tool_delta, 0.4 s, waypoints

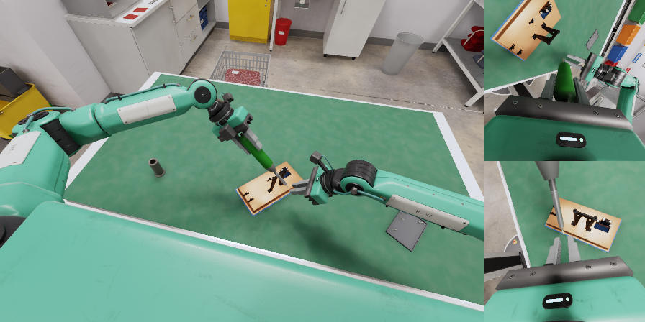R 177 599 305, -54 80 26, 43 0 90, 15. L 33 467 375, 64 71 -28, 70 -69 -17, 33. Base. Camera 773, 0 82 57, 100 0 0

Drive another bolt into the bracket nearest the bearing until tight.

R437521455494493547500 L549522481534501484490 B500500500
